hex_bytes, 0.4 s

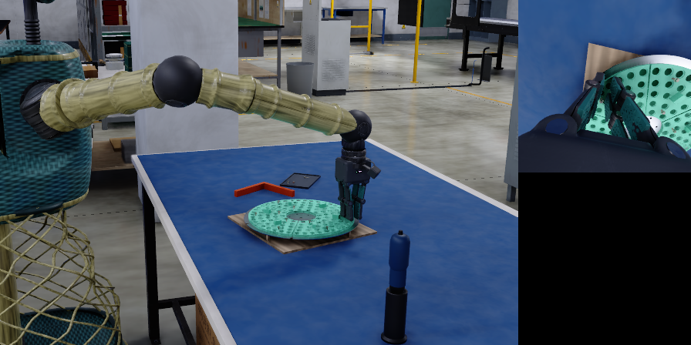R 246 596 1712, 0 100 0, -91 0 -42, 13. Base. Camera 646, 0 27 96, 100 0 0

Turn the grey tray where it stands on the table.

7FA7FC797800800800E23800800800
